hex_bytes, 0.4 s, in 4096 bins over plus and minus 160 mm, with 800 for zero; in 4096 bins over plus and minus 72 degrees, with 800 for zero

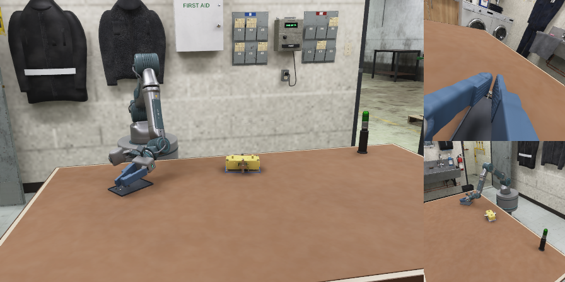R -353 501 1184, -48 29 -83, -86 -1 50, 6. Base. Camera 550, -1 28 96, 100 2 0

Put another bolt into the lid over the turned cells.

7D275E6CC84E80F7F3FFF800800800
